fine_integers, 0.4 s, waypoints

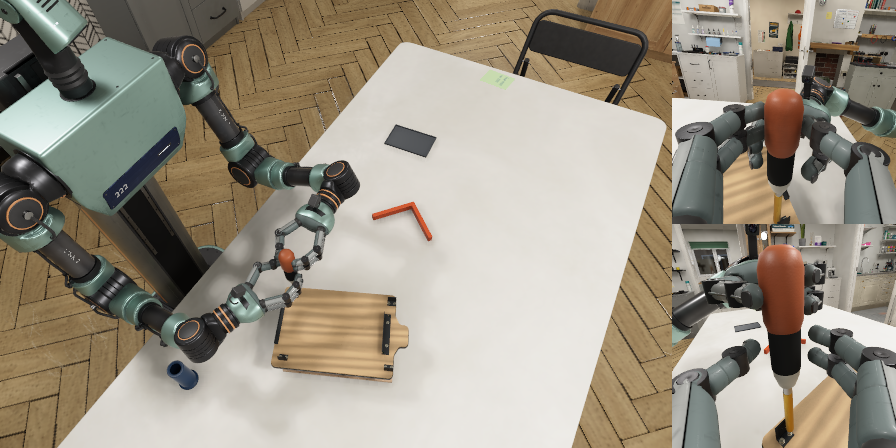R 507 -16 218, 33 94 0, 94 -33 -1, 44, tips 0 -31 146, 12 30 147, -12 30 147. L 509 -5 265, 1 -100 -4, -100 -1 1, 27, tips 0 22 145, 12 -23 146, -12 -23 146. Base. Camera 869 -334 1088, -32 46 -83, 86 51 -5
50650,-1584,21772,-14575,-10282,-14426,4352,0,-3063,14553,1151,3004,14664,-1152,2994,14656,50878,-549,26543,12546,-12259,11890,2739,0,2169,14512,1152,-2270,14588,-1151,-2289,14613,0,0,0

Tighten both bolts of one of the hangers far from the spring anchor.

49616,-2193,21572,-14573,-10282,-14426,3328,0,-2563,14553,1152,2504,14664,-1152,2495,14656,49844,-1157,26343,12541,-12258,11894,1269,0,-1108,12917,1151,458,13534,-1151,435,13531,12,17,4
